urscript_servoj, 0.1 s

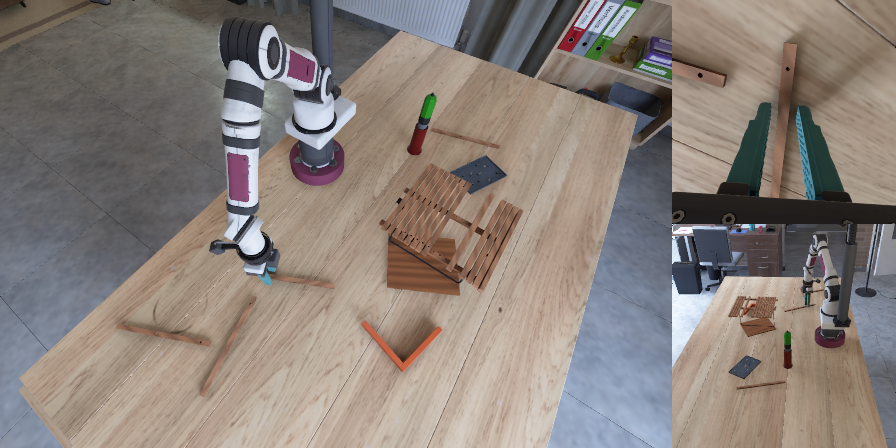R joints 71 43 107 -9 35 -106, 127 -371 18, 0 0 -100, -44 90 0, 24. Camera 410 -489 725, -28 41 -87, 82 57 0
servoj([1.2422, 0.7521, 1.8680, -0.1548, 0.6045, -1.8569])
rq_move(177)

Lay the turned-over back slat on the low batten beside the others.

servoj([1.2413, 0.7569, 1.8620, -0.1553, 0.6047, -1.8552])
